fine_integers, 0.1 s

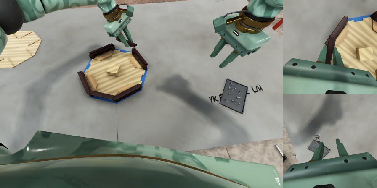R 489 -219 175, 0 0 -100, 87 49 0, 40. L 629 135 83, -3 -37 -93, -88 45 -15, 21. Base. Camera 171 8 490, 43 6 -90, 14 -99 0
48892,-21931,17482,-15819,-27124,-57,3960,62883,13508,8346,14730,-24869,4544,2065,0,0,0

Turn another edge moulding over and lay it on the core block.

48896,-21939,17478,-15819,-27118,-62,3960,64421,14825,7406,18491,-22632,3039,1806,2,-24,-5
